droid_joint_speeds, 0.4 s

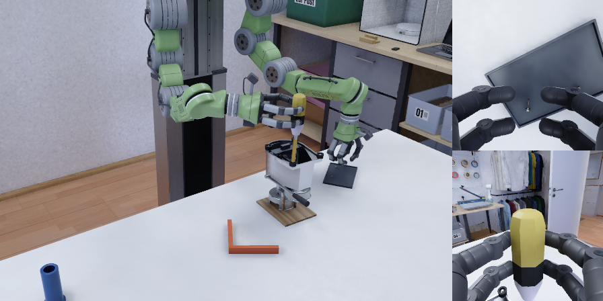R joints 17 -15 57 76 100 -85 55, 610 -116 1110, 64 76 -7, 76 -64 0, 26, tips 19 -21 145, 18 21 146, -18 21 146, -18 -21 145. L joints 8 -21 69 51 42 -122 131, 472 254 799, 0 0 -100, 13 -99 0, 23, tips 18 20 131, 18 -20 131, -18 -20 130, -18 20 131. Torso joints 699. Base. Camera 1478 -949 1597, -73 51 -45, 57 82 1

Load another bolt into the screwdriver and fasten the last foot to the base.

[0.00, -0.01, 0.00, 0.01, 0.00, 0.00, 0.00, 0.91, 0.000, 0.000, 0.000, 0.003, -0.001, -0.004, 0.000, 0.000, 0.000, 0.000, 0.000, 0.000, 0.00, 0.00, 0.00, 0.00, 0.00, 0.00, 0.00, 0.81, 0.000, 0.000, 0.000, 0.000, 0.000, 0.000, 0.000, 0.000, 0.000, 0.000, 0.000, 0.000, 0.000, 0.000, 0.000, 0.000]
